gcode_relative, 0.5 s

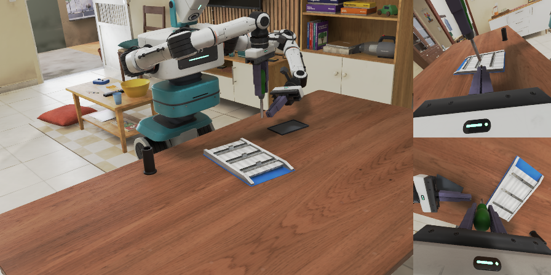R 420 70 218, 1 0 -100, 21 -98 0, 35. L 407 129 108, 20 -94 -28, -97 -15 -19, 2. Base. Camera 1553 -1097 722, -73 57 -39, 64 77 -7

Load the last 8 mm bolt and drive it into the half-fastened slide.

T1 G91 G1 X0.0 Y0.0 Z0.0 A0.0 B0.0 C0.0 S0.0
T2 G91 G1 X9.9 Y-43.7 Z-20.9 A-4.6 B8.7 C2.1 S0.0
